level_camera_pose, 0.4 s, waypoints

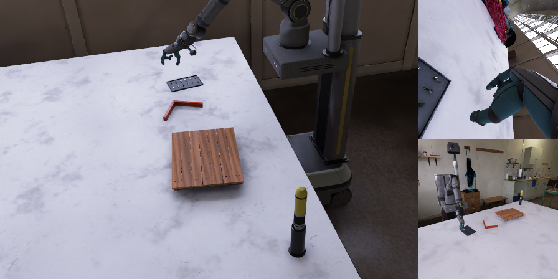R -241 967 1914, -16 95 26, -99 -15 -5, 34, tips 13 7 105, 13 70 106, 5 37 63. Base. Camera 1802, -4 59 80, 100 6 0
R440742729484595526401485495034t500500500i500500500m500500500 B500500500

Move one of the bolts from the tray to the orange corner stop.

R459739728501598479400500494035
